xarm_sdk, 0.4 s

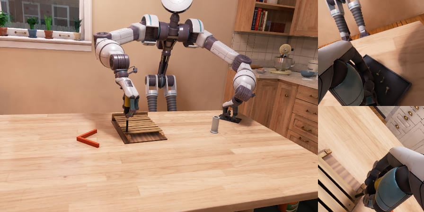R 886 -484 142, -9 -9 -99, 94 33 -11, 20, tips 22 38 153, 34 78 154, 9 80 154. L 668 254 1, -5 17 -98, 96 29 0, 0, tips 24 -49 133, 28 -65 135, 9 -54 82. Base. Camera 2050 -702 539, -91 30 -29, 29 96 8
right.set_servo_cartesian([886.2, -483.8, 142.0, -173.6, 3.5, 109.5])
right.set_gripper_position(146)
right.move_thumb(22.2, 38.3, 152.6)
right.move_index(33.9, 78.1, 154.3)
right.move_middle(9.2, 80.3, 153.7)
left.set_servo_cartesian([668.5, 254.3, 1.4, 179.9, -10.0, 106.8])
left.set_gripper_position(0)
left.move_thumb(24.2, -48.9, 132.8)
left.move_index(27.9, -65.3, 135.4)
left.move_middle(8.9, -54.1, 82.1)
base.move(0.0, 0.0, 0.0)

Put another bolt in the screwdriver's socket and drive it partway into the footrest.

right.set_servo_cartesian([886.1, -483.6, 143.0, -173.7, 3.5, 109.5])
right.set_gripper_position(39)
right.move_thumb(22.3, 62.3, 144.6)
right.move_index(31.8, 69.9, 152.4)
right.move_middle(8.6, 66.7, 148.1)
left.set_servo_cartesian([667.9, 254.2, 14.0, 180.1, -9.9, 107.0])
left.move_thumb(25.2, -52.0, 131.2)
left.move_index(28.5, -61.7, 133.7)
left.move_middle(8.9, -55.2, 79.0)
